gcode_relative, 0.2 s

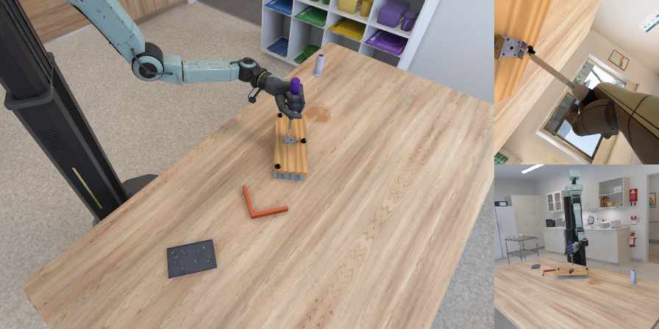R 649 -313 243, -15 -98 -9, 99 -15 -1, 0, tips 44 75 124, 27 49 78, 7 48 78, -13 45 71. Base. Camera 229 -986 945, 21 59 -78, 94 -34 0

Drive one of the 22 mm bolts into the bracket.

G91 G1 X11.6 Y8.5 Z-0.4 A-2.1 B1.7 C1.4 S0.0
